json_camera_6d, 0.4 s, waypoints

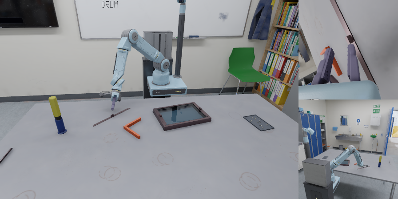R -240 58 1173, -11 93 -34, -27 30 91, 28. Base. Camera 1414, 0 -88 -48
{"arm": {"position": [-0.240, 0.058, 1.173], "rotation": [-0.956, -0.195, -0.221, -0.273, 0.303, 0.913], "gripper": 0.028}, "base": [0.000, 0.000, 0.000]}

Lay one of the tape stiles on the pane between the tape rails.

{"arm": {"position": [-0.238, 0.064, 1.165], "rotation": [-0.985, -0.138, 0.100, 0.102, -0.007, 0.995], "gripper": 0.028}, "base": [0.000, 0.000, 0.000]}
